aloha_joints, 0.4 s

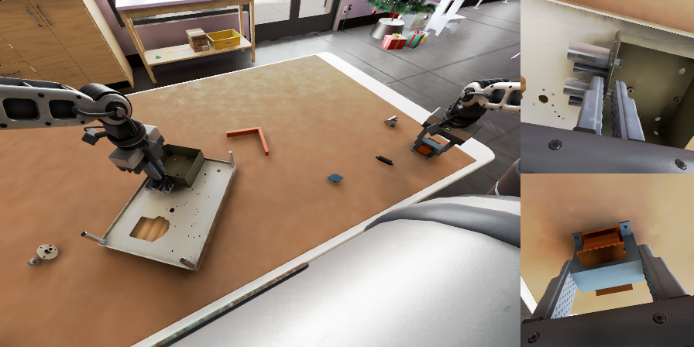R joints 72 93 -104 61 -83 55 -133, 260 -735 791, 4 -21 -98, 98 21 0, 61. L joints 104 17 -128 83 -70 59 108, 490 98 833, 0 0 -100, 79 -62 0, 10. Torso joints 371. Base. Head -25 54. Camera 107 -31 1234, 53 -25 -81, -42 -91 0
[1.821, 0.300, -2.242, 1.456, -1.221, 1.027, 1.884, 0.09, 1.262, 1.622, -1.810, 1.057, -1.444, 0.952, -2.326, 0.55, 0.371, 0.000, 0.000, 0.000, -0.437, 0.944]

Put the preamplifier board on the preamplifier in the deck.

[1.878, 0.475, -2.181, 1.573, -1.273, 1.118, 1.712, 0.13, 1.301, 1.665, -1.737, 1.099, -1.513, 1.045, -2.313, 0.43, 0.371, 0.000, 0.000, 0.000, -0.435, 0.944]
